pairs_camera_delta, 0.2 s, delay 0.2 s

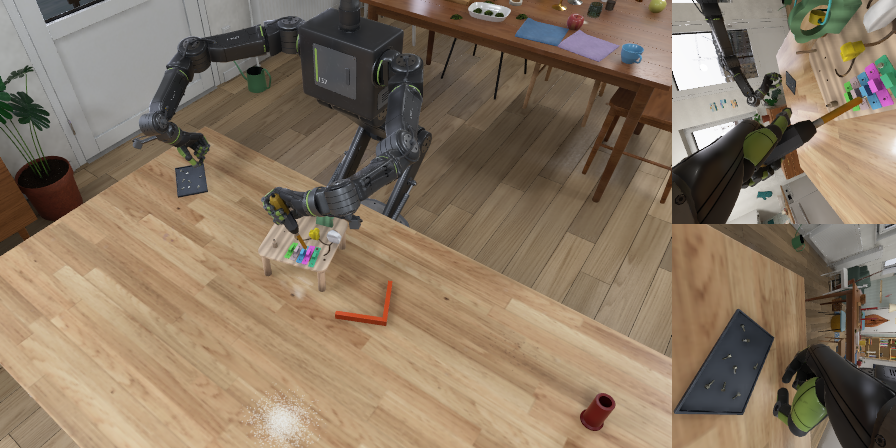R -430 -190 1692, 51 76 40, 11 -52 85, 1, tips 18 35 106, 18 59 108, 6 43 74, -10 40 66, -21 39 59. L -161 8 1228, -76 62 19, 33 62 -71, 0, tips 64 -96 79, 21 -37 81, 5 -29 63, -11 -29 60, -28 -38 69. Base. Camera 1890, -2 -70 -71

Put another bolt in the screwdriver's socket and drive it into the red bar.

R: position x=-29 y=+1 z=+25 rotation rx=+4.9 ry=-16.0 rz=+4.4 grip=+1 thumb thumb_x=+0 thumb_y=+0 thumb_z=+0 index index_x=+0 index_y=+0 index_z=-1 middle middle_x=+0 middle_y=+0 middle_z=+0 ring ring_x=+0 ring_y=+0 ring_z=+0 little little_x=+0 little_y=+0 little_z=+0 | L: position x=+17 y=+28 z=-4 rotation rx=+0.8 ry=-2.5 rz=+0.0 thumb thumb_x=-1 thumb_y=+0 thumb_z=+1 index index_x=+0 index_y=+1 index_z=-4 middle middle_x=+0 middle_y=+0 middle_z=-4 ring ring_x=+0 ring_y=-2 ring_z=-2 little little_x=+0 little_y=+0 little_z=-2 | base forward=+0 left=+0 turn_left=+0.0
